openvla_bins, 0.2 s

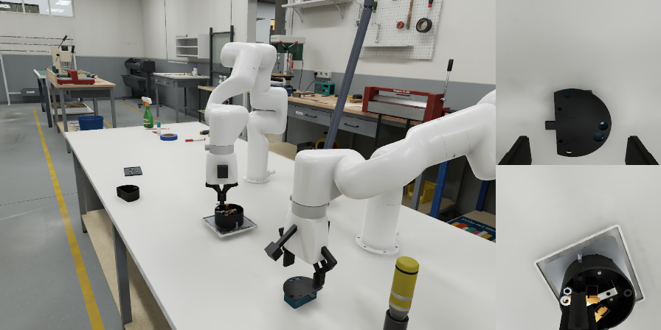R -84 101 1116, -2 95 31, 99 -2 13, 0. L 126 242 788, -3 95 31, -57 -27 77, 89. Camera 1305, 3 -95 -30

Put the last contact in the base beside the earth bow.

129 131 128 128 128 128 1 128 128 128 128 128 128 254
